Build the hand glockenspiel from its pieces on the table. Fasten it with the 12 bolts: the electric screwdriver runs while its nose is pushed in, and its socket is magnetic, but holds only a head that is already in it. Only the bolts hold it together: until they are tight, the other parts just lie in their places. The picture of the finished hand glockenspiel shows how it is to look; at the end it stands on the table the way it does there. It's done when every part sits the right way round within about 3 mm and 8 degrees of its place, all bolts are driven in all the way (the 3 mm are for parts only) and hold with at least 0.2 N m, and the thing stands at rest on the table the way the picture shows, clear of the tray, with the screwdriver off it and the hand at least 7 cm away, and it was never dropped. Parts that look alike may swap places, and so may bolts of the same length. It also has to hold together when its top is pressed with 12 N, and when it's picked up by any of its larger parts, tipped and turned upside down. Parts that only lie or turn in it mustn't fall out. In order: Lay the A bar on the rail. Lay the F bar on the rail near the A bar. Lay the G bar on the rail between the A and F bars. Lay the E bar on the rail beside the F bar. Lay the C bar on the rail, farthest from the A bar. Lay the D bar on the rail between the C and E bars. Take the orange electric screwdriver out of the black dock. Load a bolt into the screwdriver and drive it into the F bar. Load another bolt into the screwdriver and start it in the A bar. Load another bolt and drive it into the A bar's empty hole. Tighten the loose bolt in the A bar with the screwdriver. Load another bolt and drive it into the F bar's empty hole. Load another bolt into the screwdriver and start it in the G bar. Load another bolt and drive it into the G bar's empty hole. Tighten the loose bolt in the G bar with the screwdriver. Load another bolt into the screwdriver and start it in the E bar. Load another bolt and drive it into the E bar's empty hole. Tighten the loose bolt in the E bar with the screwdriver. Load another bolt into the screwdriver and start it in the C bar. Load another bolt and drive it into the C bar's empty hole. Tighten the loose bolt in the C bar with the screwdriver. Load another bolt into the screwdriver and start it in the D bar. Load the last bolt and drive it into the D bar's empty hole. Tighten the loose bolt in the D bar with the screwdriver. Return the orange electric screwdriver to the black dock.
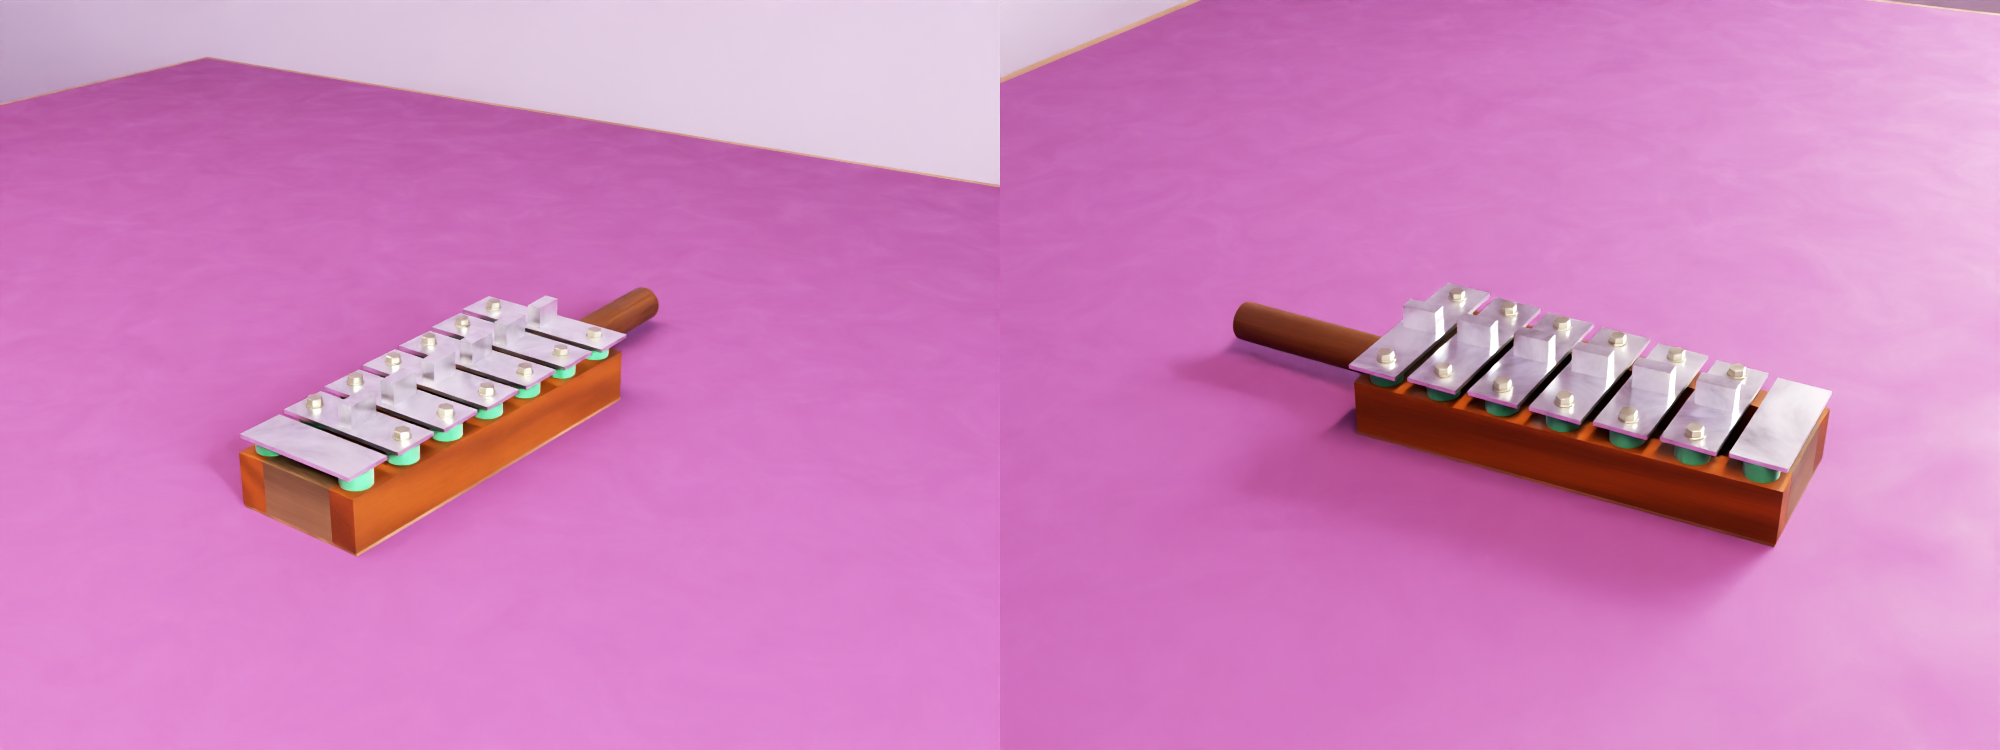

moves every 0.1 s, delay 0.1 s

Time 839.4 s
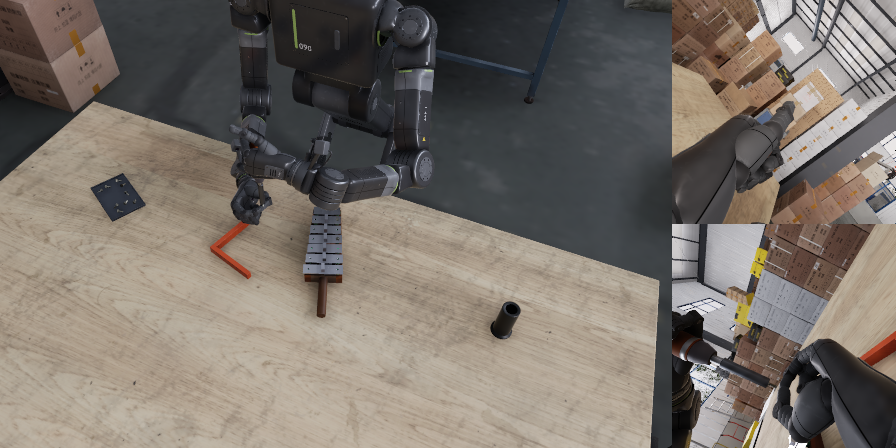C551 R462742457573472437435500424000t518540605i520551608m507544564r490542557l478541552e443757583 L456694472456490589589511545000t565405579i522464570m505468565r489469564l470450575e550737488

R500498501t500503499
hold
hold
hold
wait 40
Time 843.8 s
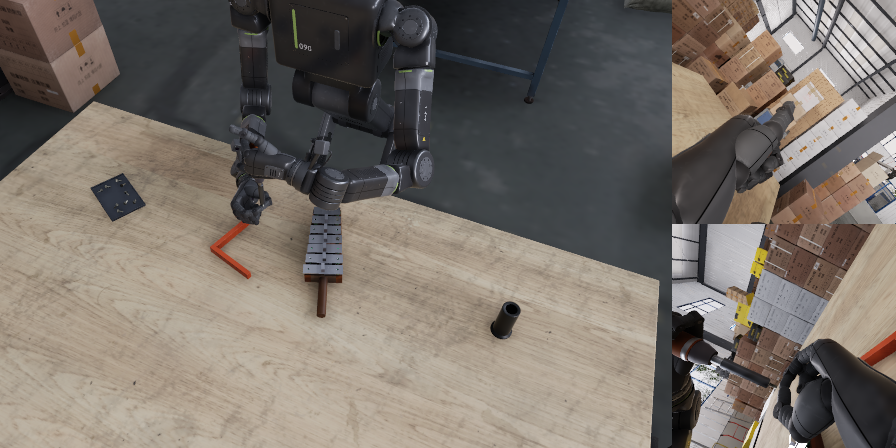C551 R462742457573472437435500424000t518540605i520551608m507544564r490542557l478541552e443757583 L456694472456490589589511545000t565405579i522464570m505468565r489469564l470450575e550737488

hold
hold
hold
hold
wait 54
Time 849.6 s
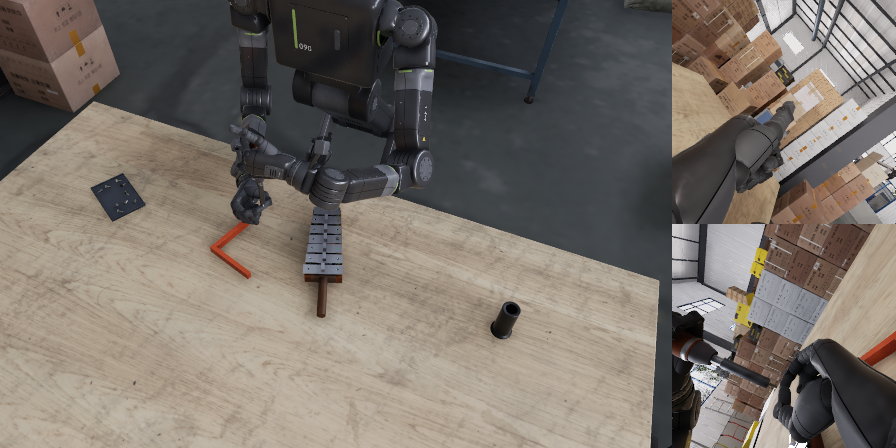C551 R462742457573472437435500424000t518540605i520551608m507544564r490542557l478541552e443757583 L456694472456490589589511545000t565405579i522464569m505468565r489469564l470450575e550737488

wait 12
R498501503 L502498502
R496503505 L506498503499498500500
R493505507499499501500 L515500505499494500500
R493505507498497503500 L523505508500491500500
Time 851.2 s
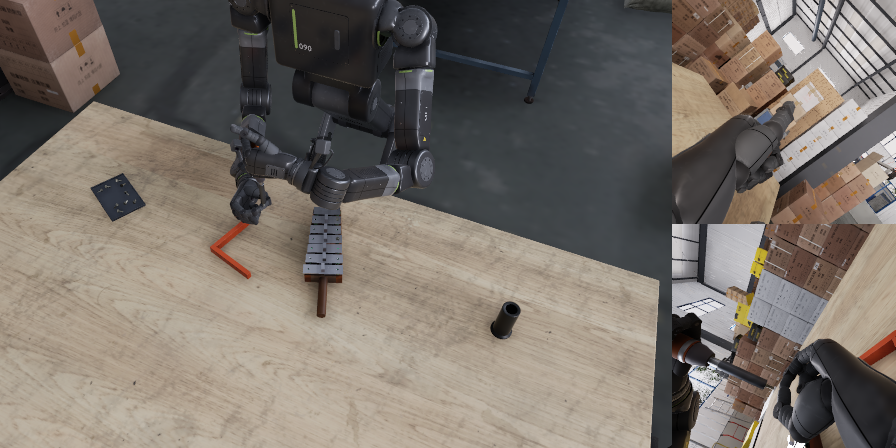C551 R461743458573472438435500424000t518540605i520551608m507544564r490542557l478541552e443758584 L458694472454490588588511547000t565405579i522464569m505468565r489469564l470450575e553738489

R496505505496495506500 L530512511500487499500
R500504501494493509500 L533520513499484499500
R504504498493490512500 L535528514499482499500
R506502496492488514500 L534533514500482500500m500498496
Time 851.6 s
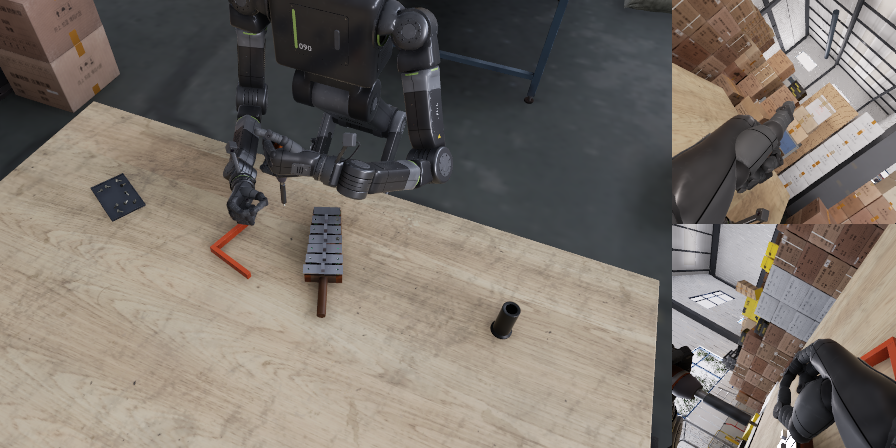C551 R461746459580476445442489420000t518540605i520551608m507544564r490542557l478541552e438757581 L469700476438491578577511563000t565405579i522464569m505468565r489469564l470450575e571745504

R507501495492488514500 L528535512500485500500
R507500495491488514500 L521533509499488500500
R507500495491488514500 L512527506499492500500
R507501495492488514500 L505520504
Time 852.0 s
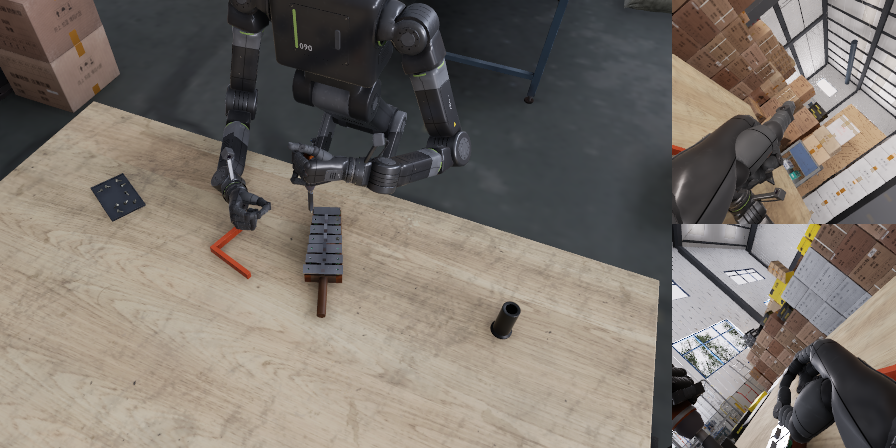C551 R464747458592488462460469414000t518540605i520551608m507544564r490542557l478541552e431754572 L480714480423491563562511578000t565405579i522464569m505468565r489469564l470450575e581749523

R508501495492488514500 L501513502500499499500
R509500495491488514500e483488475 L500507501
R509499495491488514500 L499502500
R509499495492488515500
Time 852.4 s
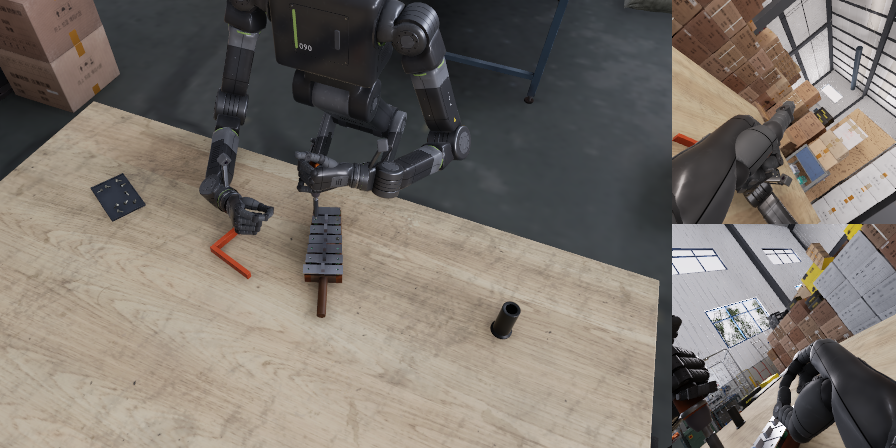C551 R468748456598503479483453414000t518540605i520551608m507544564r490542557l478541552e425750562 L480719480422491561561510579000t565405579i522464569m505468565r489469564l470450575e581750526

R509500495492488515500
R509500495491488514500
R510500495491489514500
R511499495491489514500
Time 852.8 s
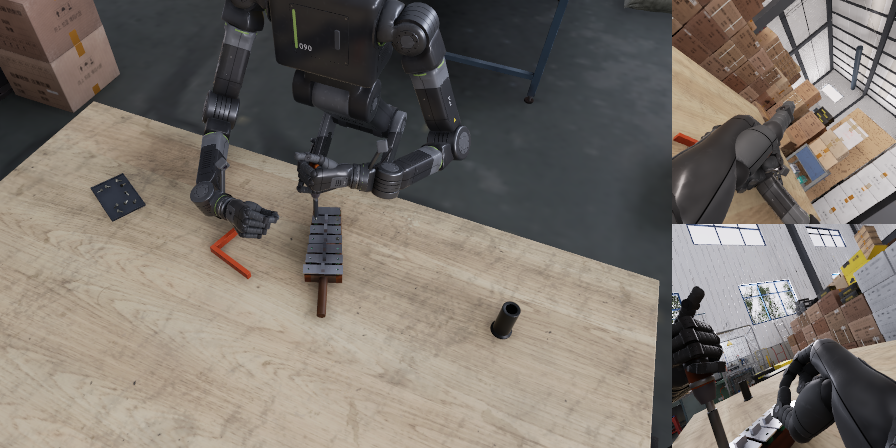C551 R472749455598521494507442419000t518540605i520551608m507544564r490542557l478541552e421744551 L480719480422491562561510579000t565405579i522464569m505468565r489469564l470450575e581750526

R511500496492488515500
R510500496492488514500
R510501497491488514500
R511500498491488514500
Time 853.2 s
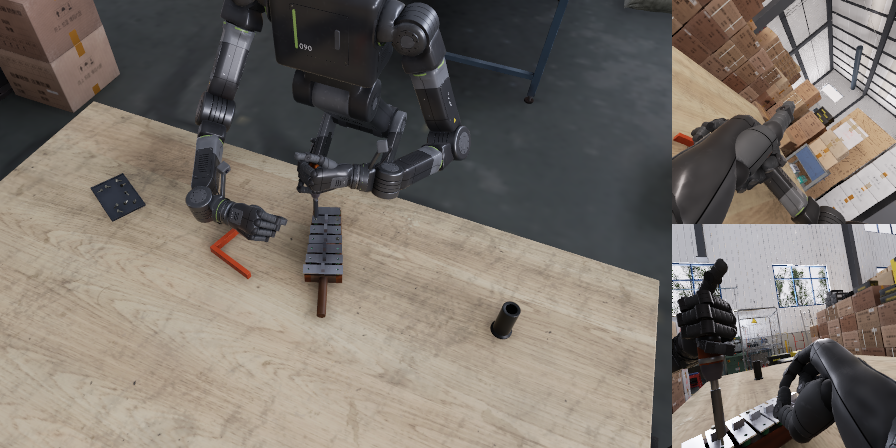C551 R477750453591540506532437430000t518540605i520551608m507544564r490542557l478541552e421737540 L480719480422491562561510579000t565405579i522464569m505468565r489469564l470450575e581750526

R510500499492488514500
R510500499492488515500
R511500499491488514500
R511500499491489514500
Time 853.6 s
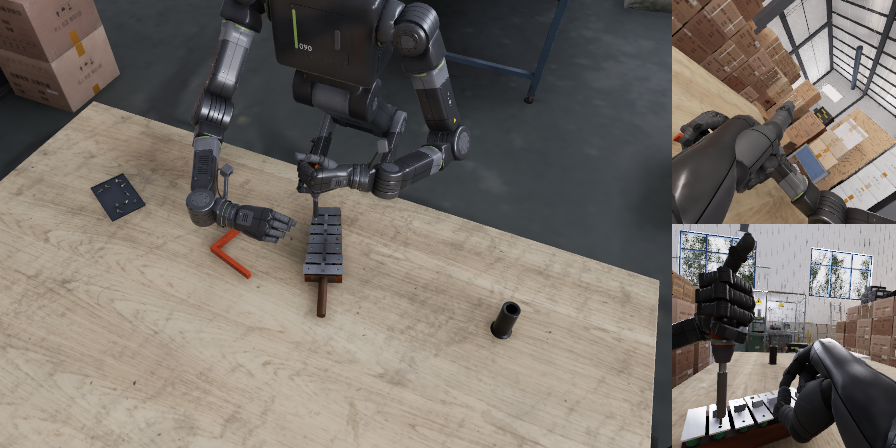C551 R481752453580559515556438445000t518540605i520551608m507544564r490542557l478541552e422730532 L480719480422491562561510579000t565405579i522464569m505468565r489469564l470450575e581750526

R511501500491489514500
R511501500491488514500
R511501499492488514500
R512501500492488514500e507479482
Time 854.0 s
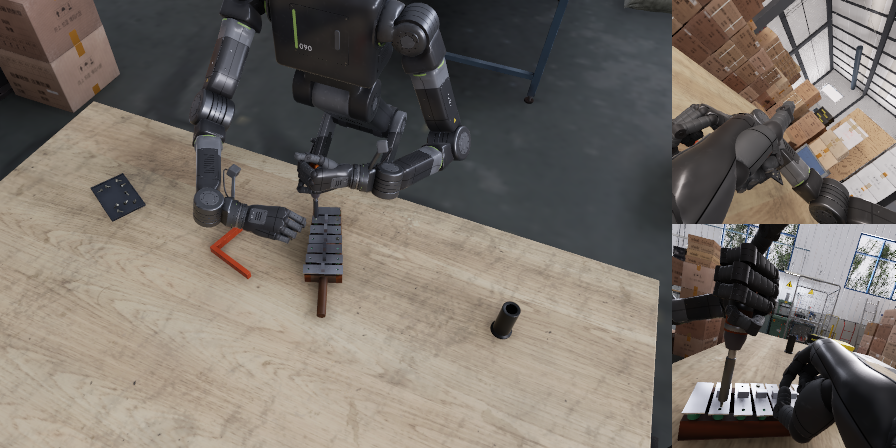C551 R485753453564575518575445463000t518540605i520551608m507544564r490542557l478541552e425723524 L480719480422491562561510579000t565405579i522464569m505468565r489469564l470450575e581750526

R511501501491489514500e503478484
R511501501491488514500e502476484
R511500501491488514500e503476484
R512501501491489514500e505476485
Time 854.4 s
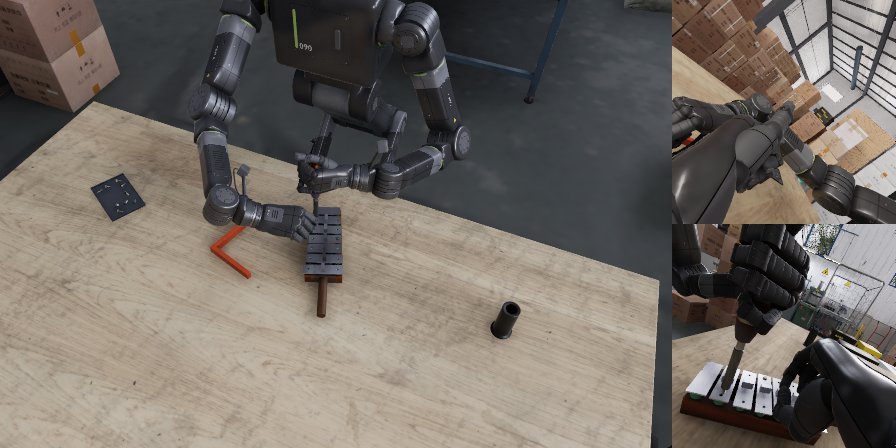C551 R489755452542589517591461485000t518540605i520551608m507544564r490542557l478541552e426714518 L480719480422491562561510579000t565405579i522464569m505468565r489469564l470450575e581750526

R511500501491489514500e507474486
R511501502491488514500e510474486
R512502502492488514500
R511503502492489514500
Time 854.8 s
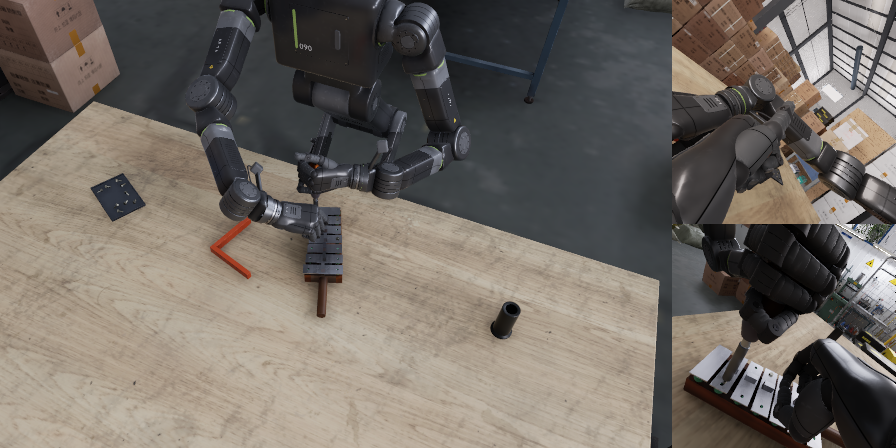C551 R493756452523597512597476502000t518540605i520551608m507544564r490542557l478541552e430704512 L480719480422491562561510579000t565405579i522464569m505468565r489469564l470450575e581750526

R512504503492489513500e515485492
R511505504492490512500
R510507505493491510500
R507509506495494507500
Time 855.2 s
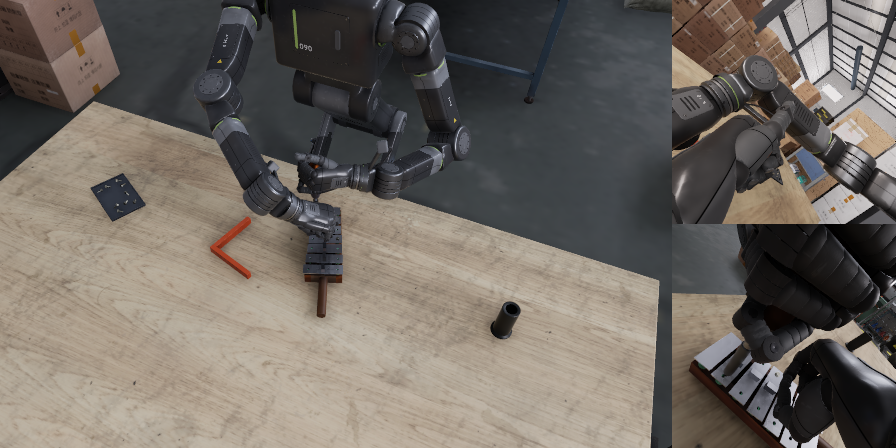C551 R497759453504600503598495518000t518540605i520551608m507544564r490542557l478541552e436699510 L480719480422491562561510579000t565405579i522464569m505468565r489469564l470450575e581750526

R504509505
R502506504499499501500
hold
R500500502500500500500
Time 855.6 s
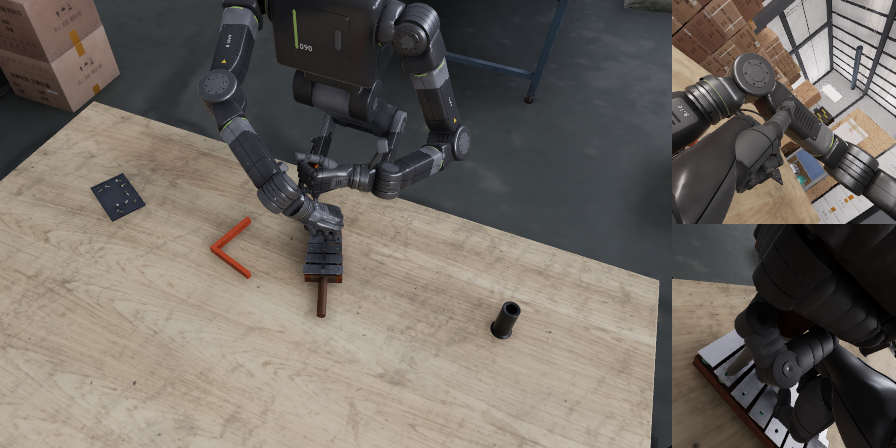C551 R498763454499600500597501523000t518540605i520551608m507544564r490542557l478541552e437700510 L480719480422491562561510579000t565405579i522464569m505468565r489469564l470450575e581750526

hold
hold
Li500500497
hold
hold
hold
R499499501
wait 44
L499499502
hold
L498499503
L498500502
